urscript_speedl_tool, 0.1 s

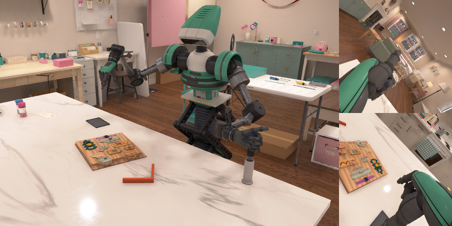R -342 437 1690, 0 100 0, -52 0 -85, 71, tips 15 -12 123, 16 104 124, 6 44 74, -10 41 65, -21 39 60. L 345 500 1061, -3 -6 -100, -100 1 3, 0, tips 64 -96 80, 22 -38 73, 5 -38 74, -11 -31 67, -28 -40 72. Base. Camera 713, 1 34 94, 100 -2 0

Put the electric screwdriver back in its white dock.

speedl(in_tool([0.000, 0.000, 0.000, 0.00, 0.00, 0.00]), a=5) # right
rq_move(66) # right
set_thumb([0.000, 0.000, 0.000]) # right
set_index([0.000, 0.000, 0.000]) # right
set_middle([0.000, 0.000, 0.000]) # right
set_ring([0.000, 0.000, 0.000]) # right
set_little([0.000, 0.000, 0.000]) # right
speedl(in_tool([-0.008, 0.000, 0.003, 0.00, 0.00, 0.00]), a=5) # left
rq_move(255) # left
set_thumb([0.000, 0.000, 0.000]) # left
set_index([0.000, 0.000, 0.000]) # left
set_middle([0.000, 0.000, 0.000]) # left
set_ring([0.000, 0.000, 0.000]) # left
set_little([0.000, 0.000, 0.000]) # left
set_base([0.000, 0.000, 0.00])
